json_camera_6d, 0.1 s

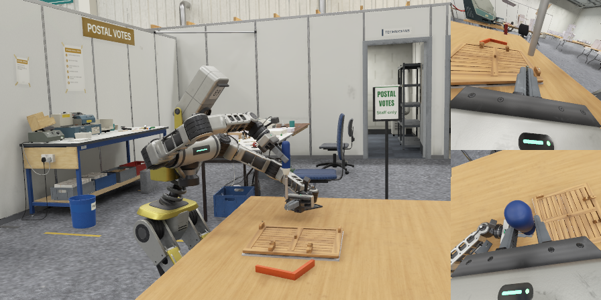R 236 34 1839, 69 71 -16, -33 11 -94, 33. L 250 225 1872, -56 15 -81, -82 -3 57, 2. Base. Camera 529, -4 -99 -12
{"right": {"position": [0.236, 0.034, 1.839], "rotation": [0.645, -0.700, -0.307, -0.325, 0.111, -0.939], "gripper": 0.033}, "left": {"position": [0.250, 0.225, 1.872], "rotation": [-0.060, -0.988, -0.141, -0.824, -0.030, 0.566], "gripper": 0.002}, "base": [0.000, 0.000, 0.000]}

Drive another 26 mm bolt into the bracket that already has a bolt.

{"right": {"position": [0.238, 0.036, 1.841], "rotation": [0.635, -0.707, -0.309, -0.323, 0.121, -0.939], "gripper": 0.024}, "left": {"position": [0.250, 0.225, 1.872], "rotation": [-0.061, -0.988, -0.140, -0.824, -0.030, 0.566], "gripper": 0.005}, "base": [0.000, 0.000, 0.000]}
